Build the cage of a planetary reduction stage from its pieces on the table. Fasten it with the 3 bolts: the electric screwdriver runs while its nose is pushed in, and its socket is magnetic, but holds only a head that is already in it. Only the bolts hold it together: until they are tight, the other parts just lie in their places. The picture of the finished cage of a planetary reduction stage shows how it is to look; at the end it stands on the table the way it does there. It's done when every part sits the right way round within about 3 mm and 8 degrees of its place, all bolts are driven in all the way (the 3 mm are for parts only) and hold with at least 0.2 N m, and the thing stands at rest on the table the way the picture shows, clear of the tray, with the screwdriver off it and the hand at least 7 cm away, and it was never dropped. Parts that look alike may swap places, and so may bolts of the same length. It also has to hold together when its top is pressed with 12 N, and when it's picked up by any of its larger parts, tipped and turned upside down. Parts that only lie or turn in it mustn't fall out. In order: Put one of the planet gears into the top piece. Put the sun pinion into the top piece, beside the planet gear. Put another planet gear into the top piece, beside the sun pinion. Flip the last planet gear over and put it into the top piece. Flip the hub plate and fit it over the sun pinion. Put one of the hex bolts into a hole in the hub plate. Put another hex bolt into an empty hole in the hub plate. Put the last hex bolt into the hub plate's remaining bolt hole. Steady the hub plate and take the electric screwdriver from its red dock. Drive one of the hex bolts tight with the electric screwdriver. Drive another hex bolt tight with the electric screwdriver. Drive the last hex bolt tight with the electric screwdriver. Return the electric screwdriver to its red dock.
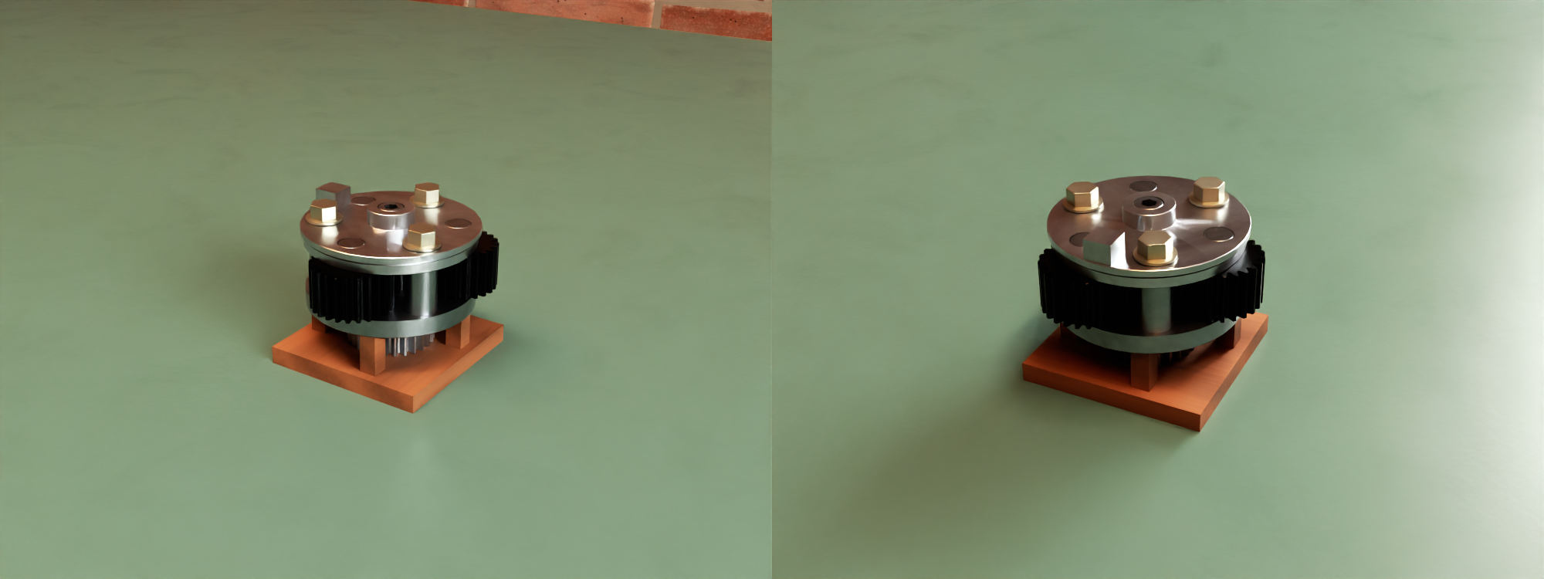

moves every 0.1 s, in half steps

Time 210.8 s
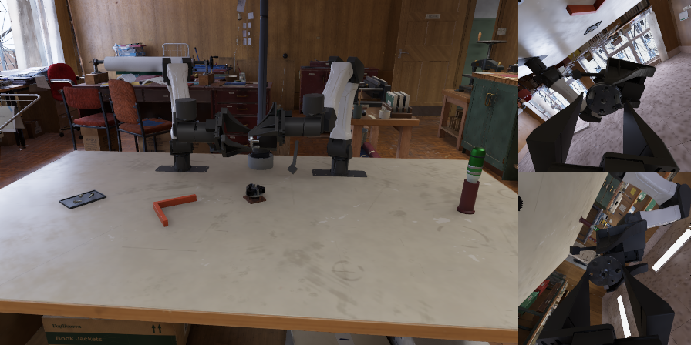C520 R494569507600500495503425566056 L491567508400499506497430429068

L516494501
L534496499
L552496496
L550496496
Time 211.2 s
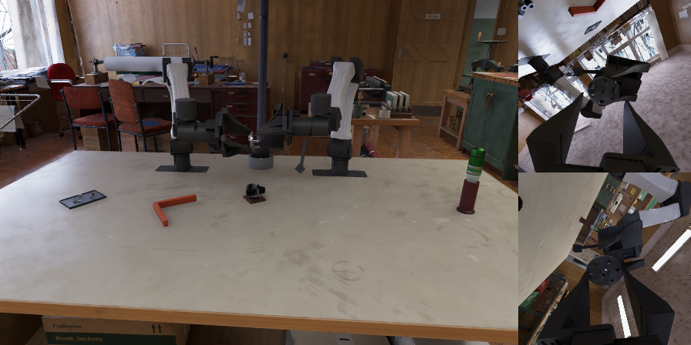C520 R494569507600500495503425566056 L497567507400499506497429430068

L540498499
L522498500
hold
hold
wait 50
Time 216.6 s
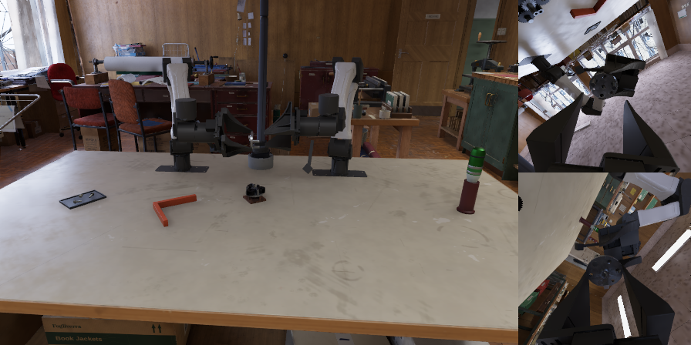C520 R494569507600500495503425566056 L501567507400499506497429430068

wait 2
R500500500500502500500 L502498502
R498502500500506502500 L504498502502498500500
R496504500496510504500 L506498504508494499500
R494510500491516511500 L515500507518488497500
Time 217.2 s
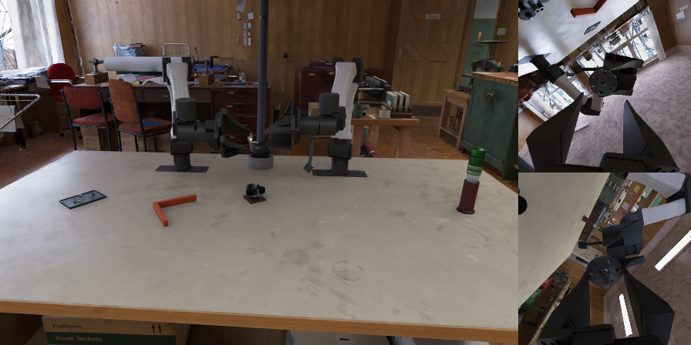C520 R493570507600502491507425566056 L502566507400499503498431428068

R494516500487522519500 L523504508525482492500
R494522502484524527500 L527504512531478492500
R496526504482520531500 L529506514535476489500
R500526504483512535500 L527506516535476489500
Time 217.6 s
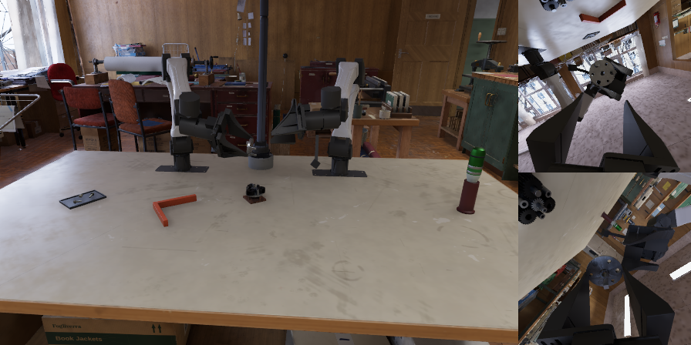C520 R493575507596518476529435570056 L507567510401505490505446416068

R504526504483506537500 L527506518535476489500
R504520504483500537500 L527504518533476489500
R504518504483496537500 L528502522533476489500
R506516504483492537500 L528502522535476487500
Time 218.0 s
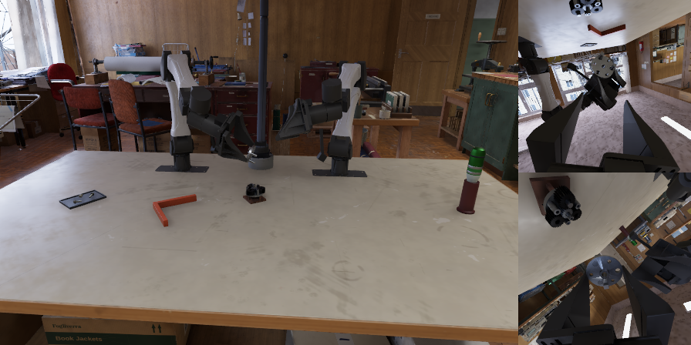C520 R493580508588539474544451575056 L512567514404516478516464408068

R506514504483488537500 L526504524535476487500
R506516504485486535500 L526504524533478485500
R506516504487484535500 L526504526533478485500
R506516504487482535500 L526504528533478485500
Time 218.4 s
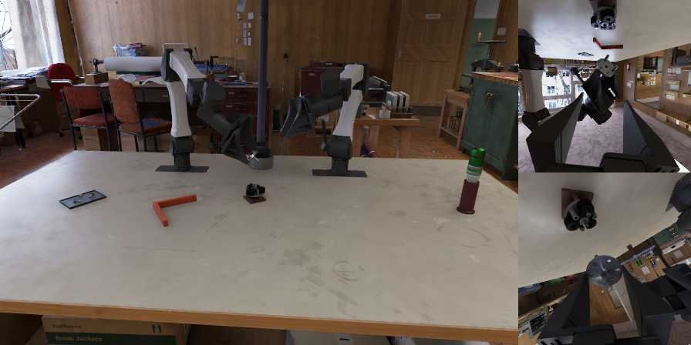C520 R494584509579557477547469583056 L517568518410530469526482405068

R506514504487480535500 L526506530533478483500
R506514504488478533500 L528508530531478482500
R506512502488476531500 L528508532531478480500
R506512502488474531500 L529508534530478478500
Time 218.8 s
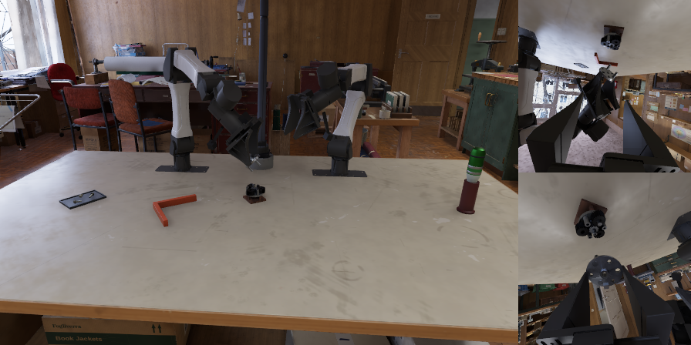C520 R495587510567572483539485591056 L521569524419547465538497408068

R504512502488474531500 L529508536528478476500
R504514502490474531500 L531510536526480474500
R504512502490472529500 L531512538526480472500
R504512500492470529500 L531514540524482470500
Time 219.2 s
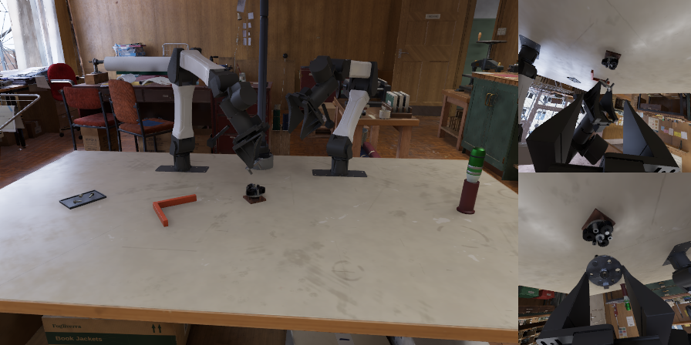C520 R495590511553584489524497597056 L527571531433566465550505413068

R504512502492470529500 L531516542520484468500
R502512502492470529500 L531520540516486467500
R502512502492470529500 L531522536512488467500
R502512500494468527500 L526522528508490471500
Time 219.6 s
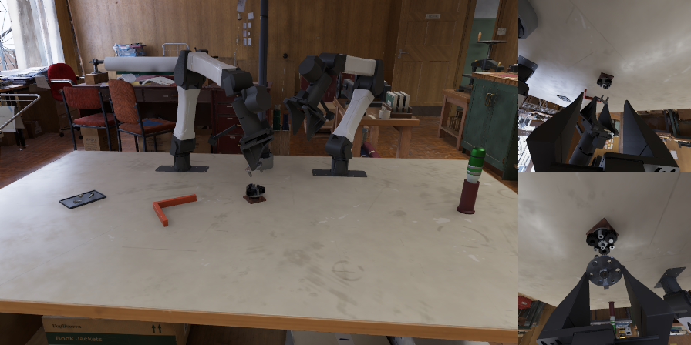C520 R495592512538592494505504600056 L532575538451581468557502418068

R502512500494468527500 L520520521504492476500
R500512502494468527500 L515516513503496482500
R500512500494468527500 L511510507501498488500
R500512500496468526500 L506506504
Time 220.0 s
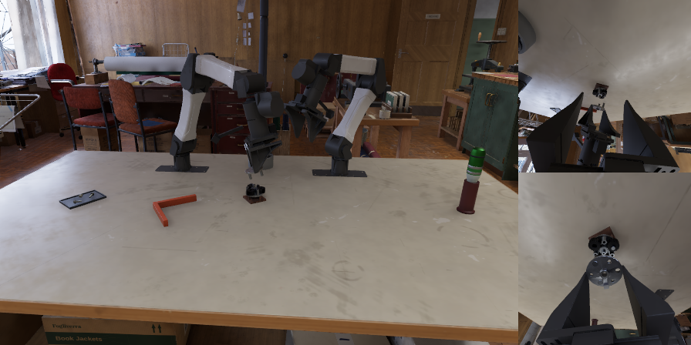C520 R495595512523597498484506598056 L534578540460586468559497419068

R500512500498466526500
R498512500498468526500
R498510500498470522500
R498508500498474520500
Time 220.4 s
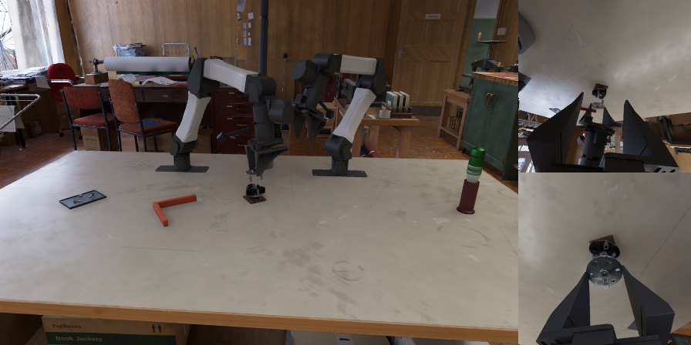C520 R495597512508600500464503593056 L534578540460586468559497419068

R498506500499480516500
R500504500499486512500
R500502500499490508500
hold
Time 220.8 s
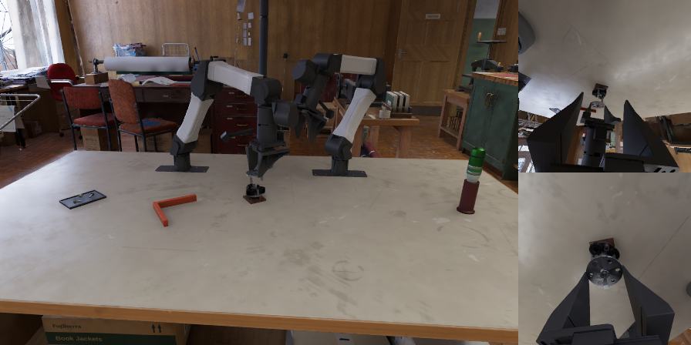C520 R495598513501600500456501590056 L534578540460586468559497419068

hold
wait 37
R498502496
R496508494500498502500
R495514492
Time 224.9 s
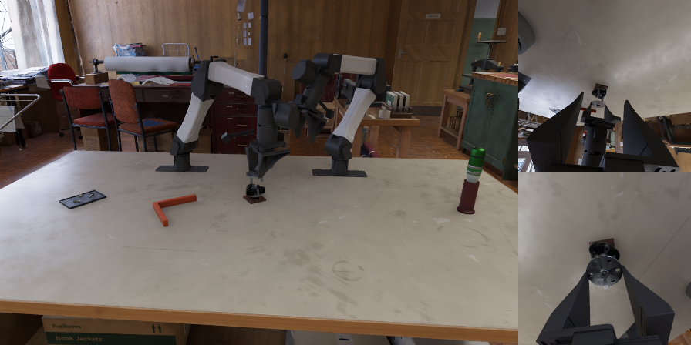C520 R495599512501600500456500590056 L535578540460586468559497419068

R495520492
R495520490498496500500
R497516492
R498508494
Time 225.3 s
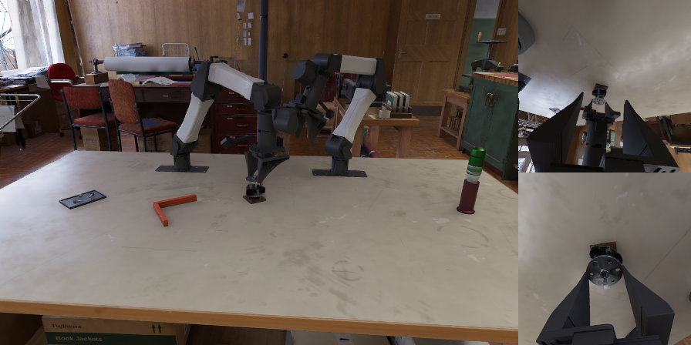C520 R495602511501600500454500589056 L535578540460586468559497419068

hold
R498500496
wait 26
R500500498
R500502498
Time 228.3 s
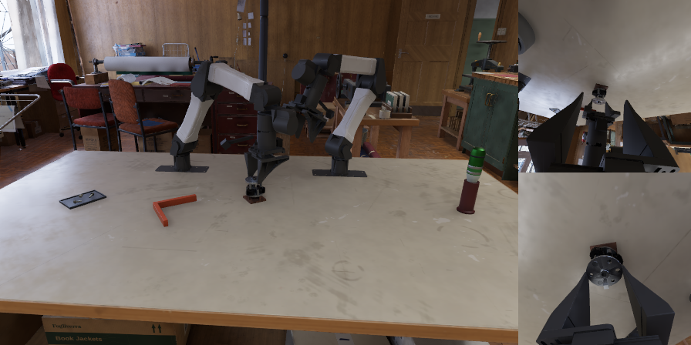C520 R494602511501600500454500589056 L535578540460586468559497419068

R500504498
R502504498
R500504498
R500504498
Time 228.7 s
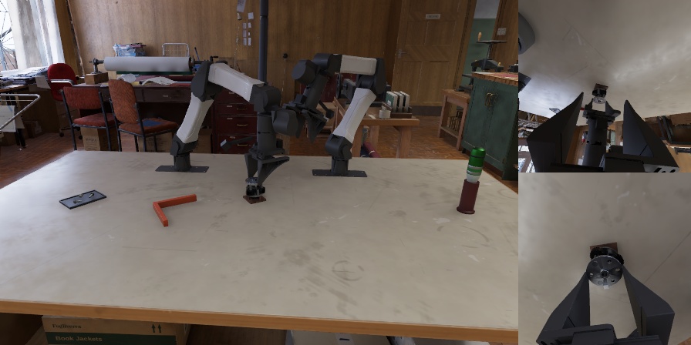C520 R495603511501600500454501589056 L535578540460586468559497419068

R500504498
R500504498
hold
hold
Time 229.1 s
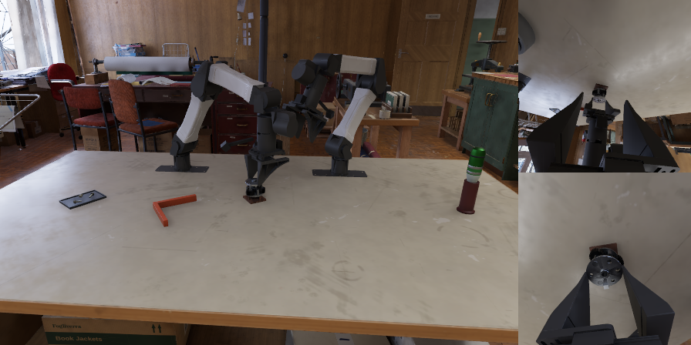C520 R495604511501600500454500589056 L535578540460586468559497419068

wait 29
R502502498500502500500
R502504500500504500500
R502506502
R500508500
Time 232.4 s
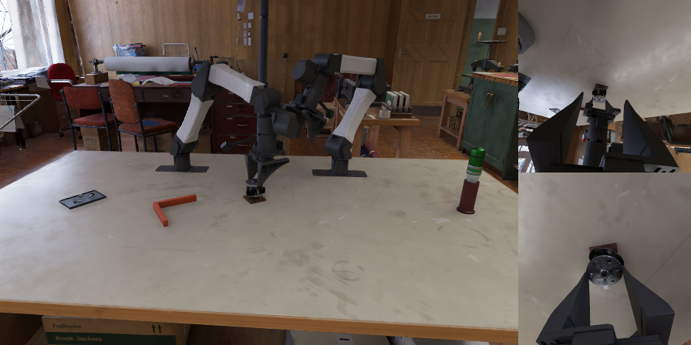C520 R495605511501600500455500589056 L535578540460586468559497419068

R500508500
R500508500
R500506500498498500500
R502506500498496500500
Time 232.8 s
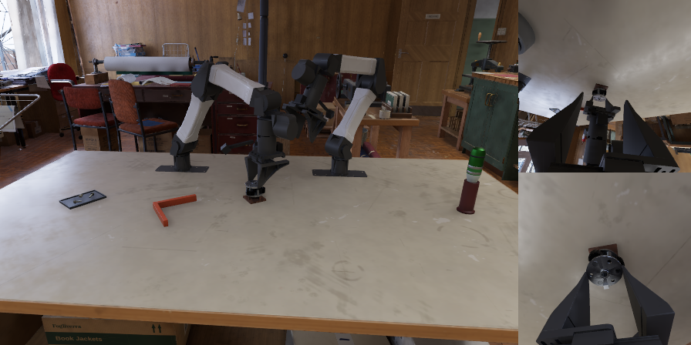C520 R495606512501600500455500589056 L535578540460586468559497419068

R500502498
R498502496500502500500
R498502496500506500500
R500502498498510500500
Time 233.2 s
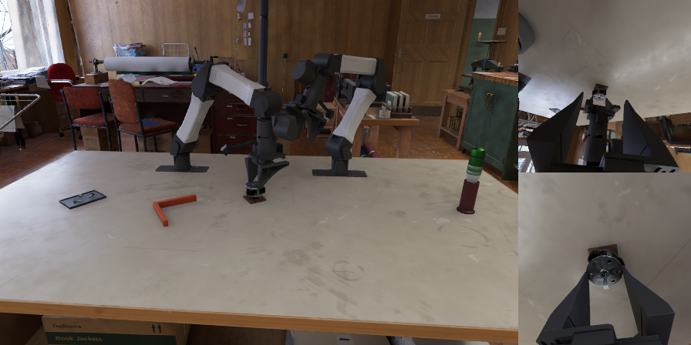C520 R495607511501600500456500590056 L535578540460586468559497419068

hold
R504502500500500500500
R504502500500492500500
R502500498500488500500
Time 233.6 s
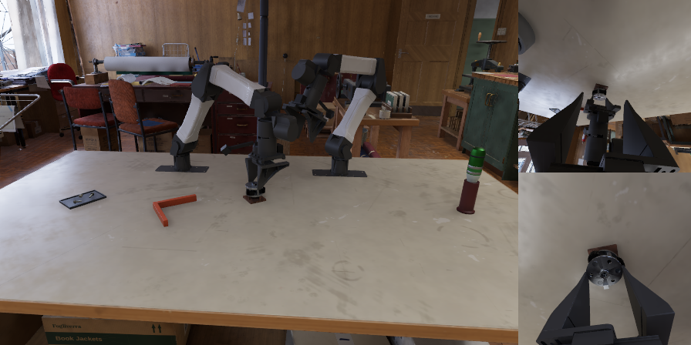C520 R495607512500600500456500590056 L535578540460586468559497419068

R500502496
R500502496498500500500
R500504496498504500500
R500504496498508500500
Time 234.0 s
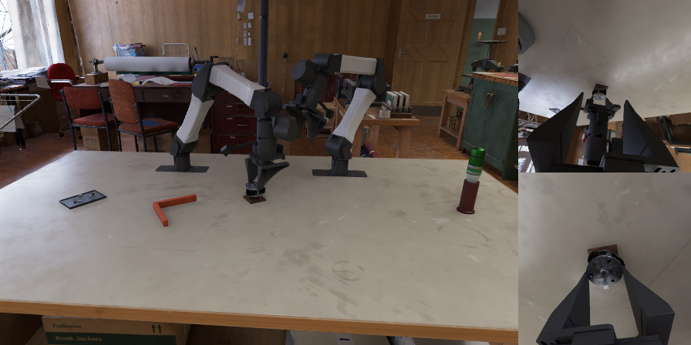C520 R495607511500600500456500590056 L535578540460586468559497419068

R502504498
R504504500500502500500
hold
hold
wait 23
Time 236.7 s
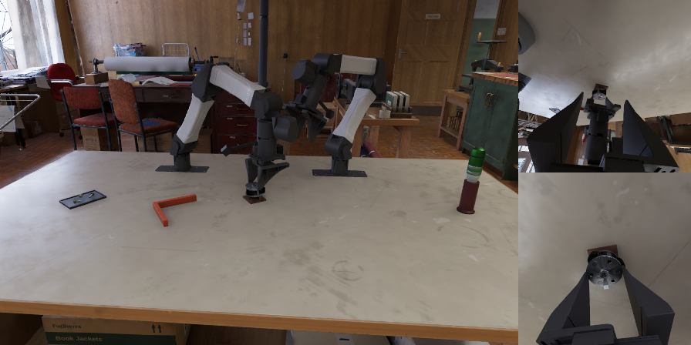C520 R495608511500600500456500590056 L535578540460586468559497419068

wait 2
R502502500498498500500
R500504502498492502500
R498504500500492504500
R496504500500496504500
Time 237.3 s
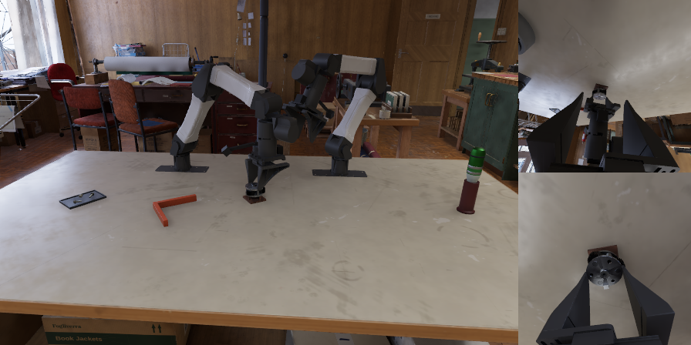C520 R495608512499600500455500589056 L535578540460586468559497419068

R498502498500502502500
R496504498500510502500
R498504500500510502500
R500504502500502502500
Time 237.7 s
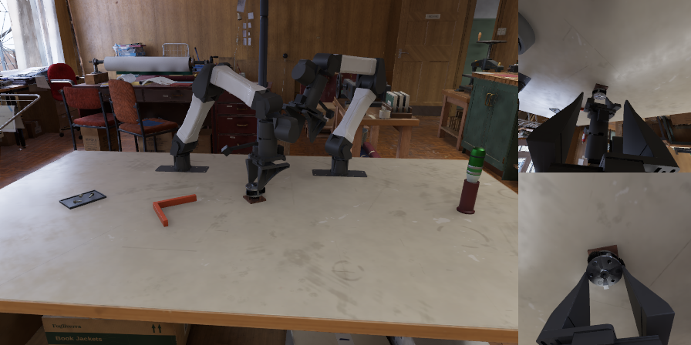C520 R495608512499600500457500590056 L535578540460586468559497419068

R502504502500496502500
R500504500500492502500
R500506498500492502500
R500508498
R500508498502496502500
hold
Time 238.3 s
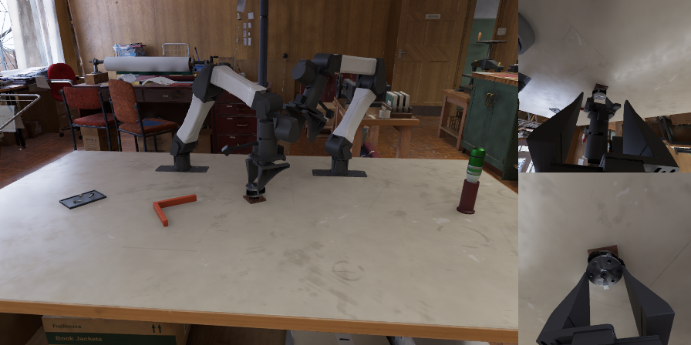C520 R495608512498600500456500590056 L535578540460586468559497419068

R502508498
R502508498500496500500
hold
hold
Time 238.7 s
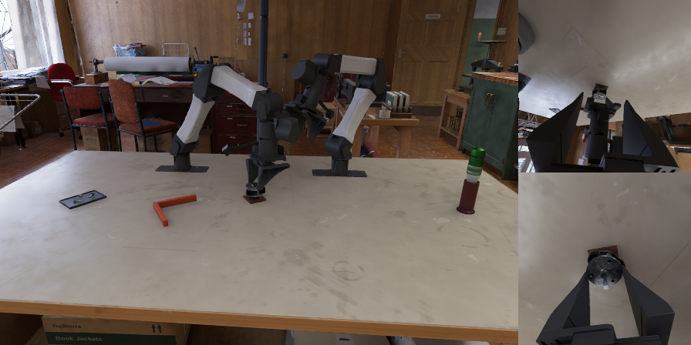C520 R495608511498600499456500590056 L535578540460586468559497419068

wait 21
R502506500502496500500
hold
R504502500502496502500
R504498502
R502496502502496502500
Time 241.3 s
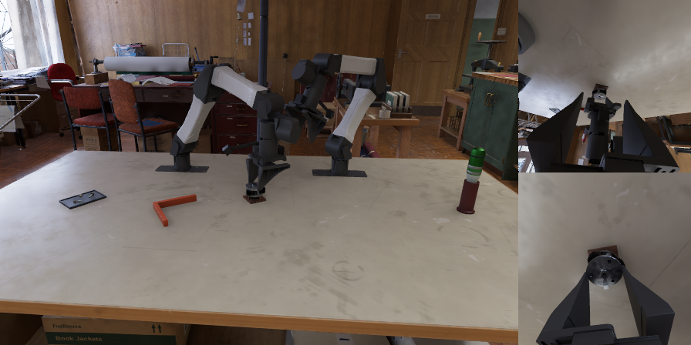C520 R495608512497600500456499590056 L535578540460586468559497419068

R502496502502496502500
R502494502502498502500
hold
hold
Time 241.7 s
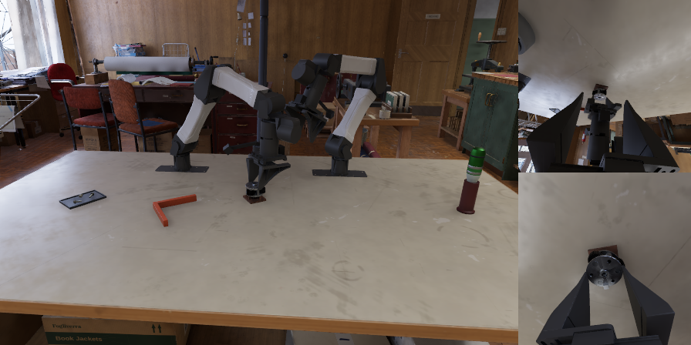C520 R495607512496600501455497589056 L535578540460586468559497419068

R502498502502498500500
hold
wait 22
R502498502502496500500
R502500504504492502500
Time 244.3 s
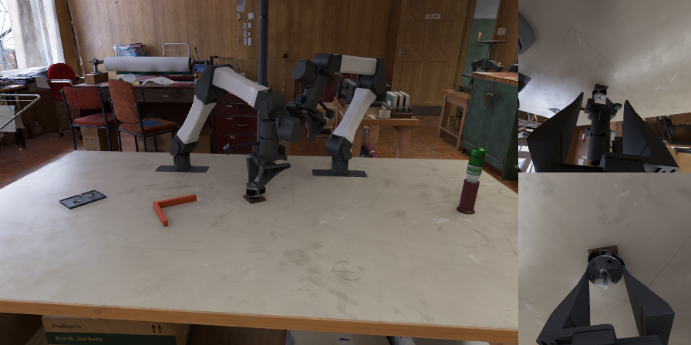C520 R495607512495600501455497589056 L535578540460586468559497419068

R502500504504492502500
R502502502502496502500
R500502502502504502500
R500504504502510500500
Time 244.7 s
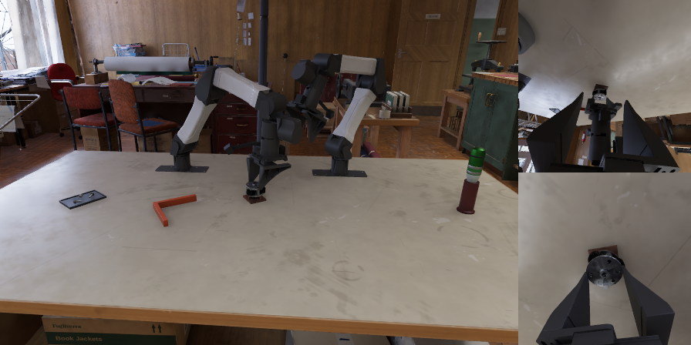C520 R495607512494600502455496589056 L535578540460586468559497419068

R502504504502510500500
R504506504502502500500
R504506504502494500500
R504504502502488500500
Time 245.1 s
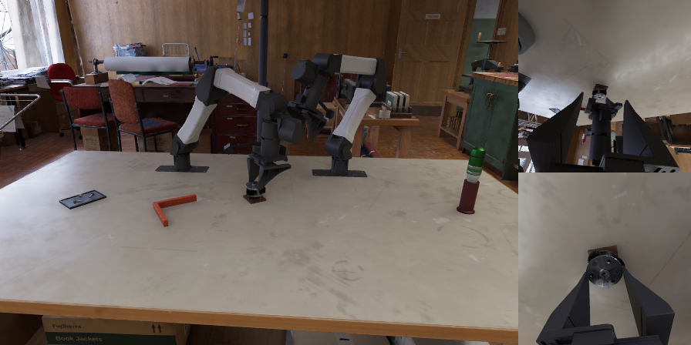C520 R495607512494600502456496590056 L535578540460586468559497419068

R504506502
R504508500504494498500
R504508500504502498500
R504510502504506498500
hold
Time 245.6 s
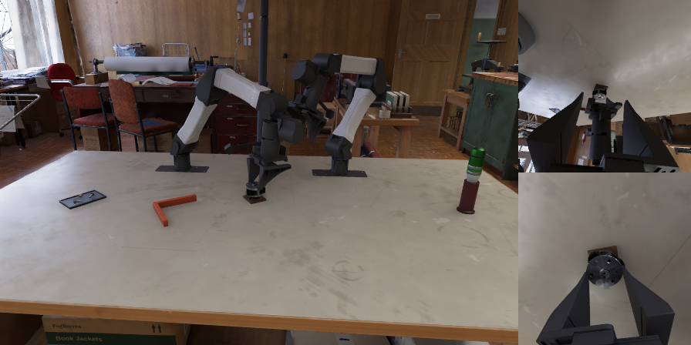C520 R495607511493600502455495589056 L535578540460586468559497419068

R508510505
R508510505502500498500
hold
R506510504
hold
R506510504504502496500
hold
R508510505
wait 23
R506506504
R506504504
R506502504
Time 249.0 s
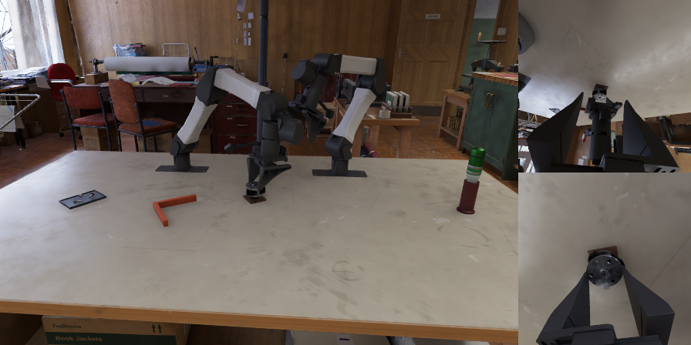C520 R495607511493600501455495589056 L535578540461586468559497419068

R506500504
R504498504
R504496502
R502494502
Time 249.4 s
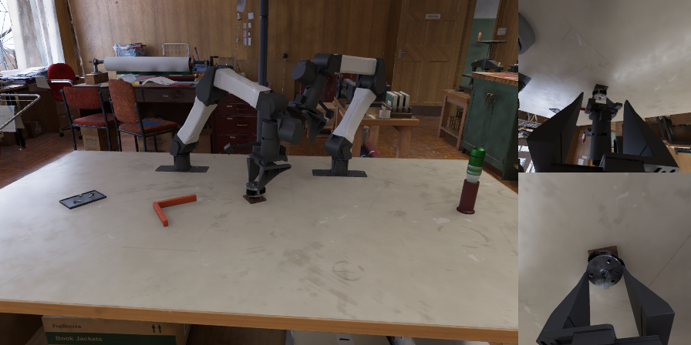C520 R495607511493600502456495590056 L535578540461586468559497419068

R502492504
R504494502
hold
hold
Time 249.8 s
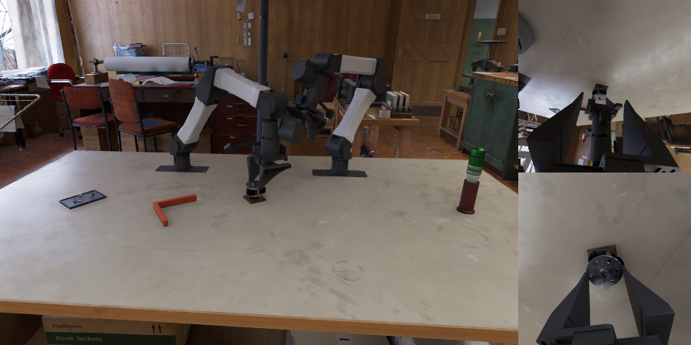C520 R495607512494600503456494590056 L535578540461586468559497419068

hold
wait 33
R502494500496496498500
R502494500494492496500
R500496498494494498500
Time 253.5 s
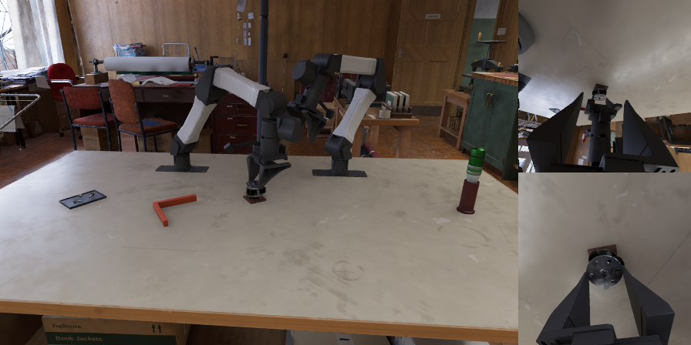C520 R495606512495600501454496589056 L535578540461586468559497419068

R498500496496500498500
R498500496498508500500
R498500498498512500500
R502502500498508500500
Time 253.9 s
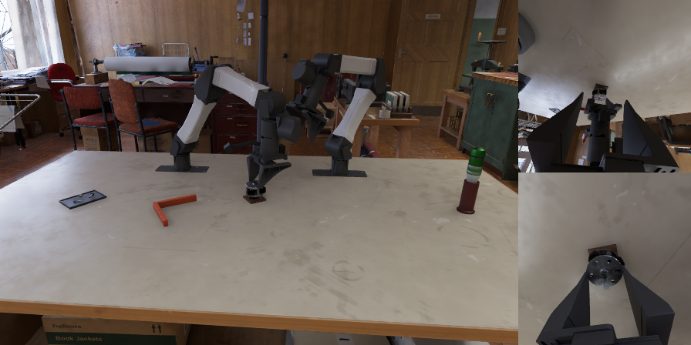C520 R495606511495600500457498590056 L535578540461586468559497419068

R502502500498498500500
R500502498500492500500
R500502498500488500500
R500504498
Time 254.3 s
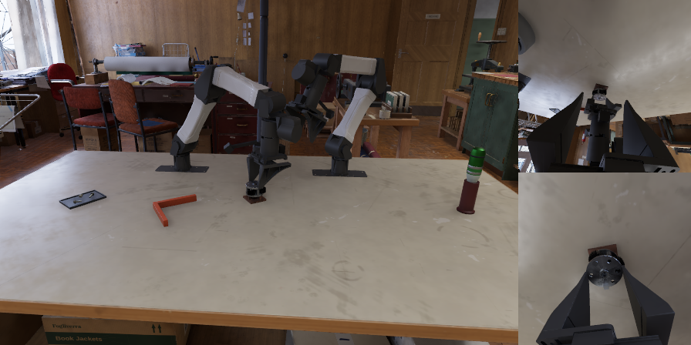C520 R495606512496600500454498589056 L535578540461586468559497419068

R496506496498500500500
R498506498498506500500
R498508498500510502500
R500508500
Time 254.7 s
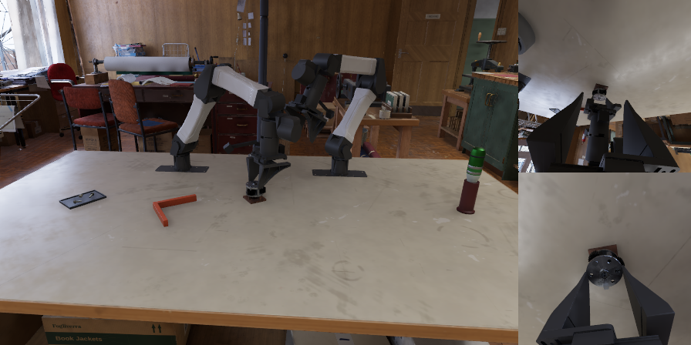C520 R495607511495600499456498590056 L535578540461586468559497419068

R502508500500502500500
R504508500500498500500
R502508500
R502508500
hold
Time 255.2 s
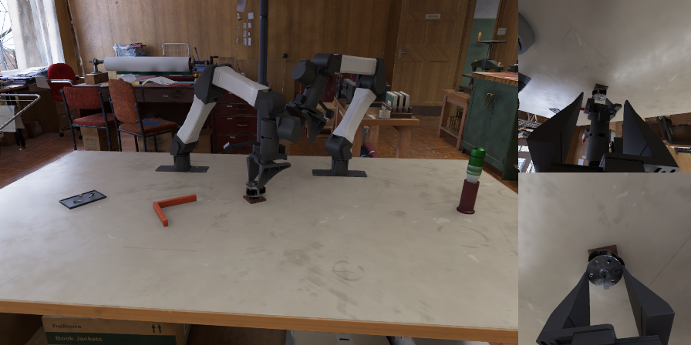C520 R495607511495600499456498590056 L535578540461586468559497419068

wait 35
R504504500
hold
R504500500502498500500
R506498500502498502500
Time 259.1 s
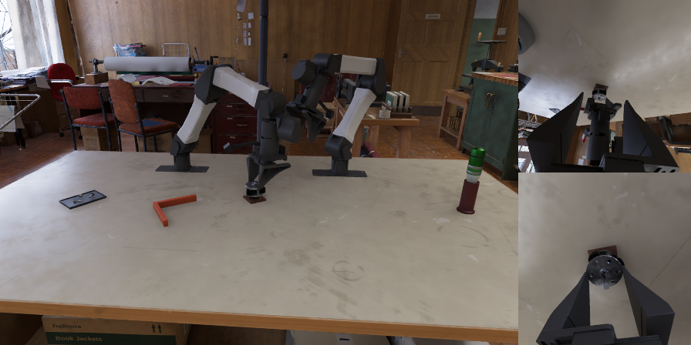C520 R495607512494600500456497590056 L535578540461586468559497419068

R506496500
R506494500500498502500
hold
R504496500
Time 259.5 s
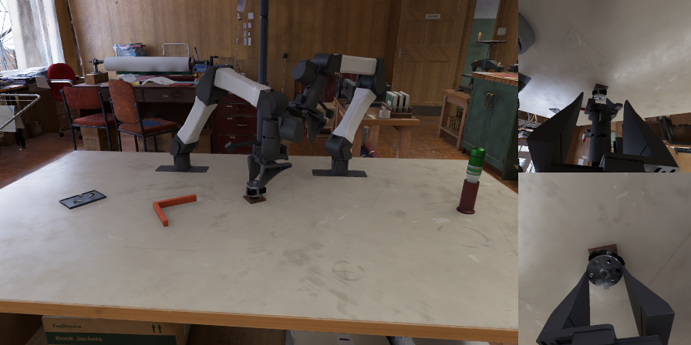C520 R495606512493600500455496589056 L535578540461586468559497419068

R502498500500498500500
hold
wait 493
R500498500
R500498498498500498500
